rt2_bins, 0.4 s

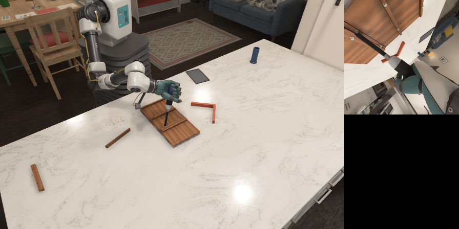R 642 -247 171, 97 21 -14, -25 83 -50, 0, tips 35 61 104, 20 35 71, 5 34 70, -9 31 66, -23 36 55. Base. Camera 1074 -971 832, -42 61 -67, 83 56 -1

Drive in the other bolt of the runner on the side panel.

0 132 128 141 137 130 128 255 128 128 128 128 128 128 128 128 128 128 128 128 127 128 128 128 128 128
